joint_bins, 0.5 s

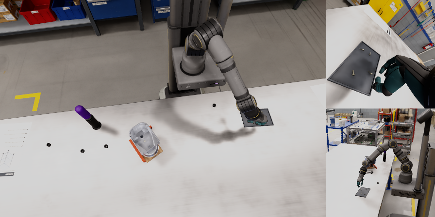R joints 10 32 35 106 27 27 -76, 460 234 32, 0 -1 -100, 32 95 -1, 5, tips 15 27 91, 15 52 92, 5 36 62. Torso joints 431. Base. Camera 752 -216 870, -46 1 -89, 11 99 -4

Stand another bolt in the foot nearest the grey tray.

125 131 126 126 126 128 129 15 128 128 128 128 128 128 128 128 128 128 128 128 128
